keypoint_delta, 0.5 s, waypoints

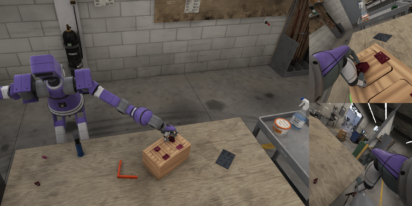R -891 1024 797, 22 94 -26, 60 -34 -72, 30, tips 16 16 107, 16 78 108, 6 43 75, -10 40 66. L 155 1228 1075, 13 98 -15, -82 2 -57, 22, tips 16 -21 107, 17 -71 108, 6 -45 64, -10 -42 58. Base. Camera 1386, 2 64 77, 100 -3 0

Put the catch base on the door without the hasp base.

R500501500497501503503498496t499499500i500500500m499500500r500500500 L499506500505501503498501498m500500500r500501500 B500500500
